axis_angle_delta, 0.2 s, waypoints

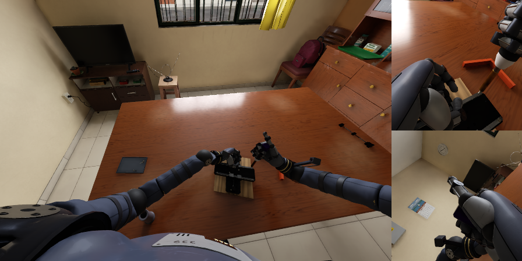R 437 -173 238, -34 90 27, 94 31 12, 0, tips 68 95 78, 21 33 75, 5 29 64, -11 27 58, -27 35 68. L 462 -164 71, -21 -76 -61, -97 26 0, 3, tips 17 -34 106, 18 -60 108, 6 -44 74, -10 -40 66, -22 -39 60. Base. Head 9 50. Camera 126 12 694, 63 10 -77, 16 -99 0

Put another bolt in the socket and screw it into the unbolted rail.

right position: 0.0 0.0 -0.1; rotation: -0.92 -0.39 0.08 0.2; thumb: -0.3 0.0 0.1; index: 0.0 0.0 -0.6; middle: 0.0 0.3 -0.5; ring: -0.1 0.3 -0.3; little: 0.0 0.1 -0.3
left position: 0.0 0.0 0.0; gripper: 0.3; thumb: 0.0 0.0 0.0; index: 0.0 0.1 0.0; middle: 0.0 0.0 0.0; ring: 0.0 0.0 0.0; little: 0.0 0.0 0.0
base: 0.0 0.0 0.0
head: -0.1 0.0
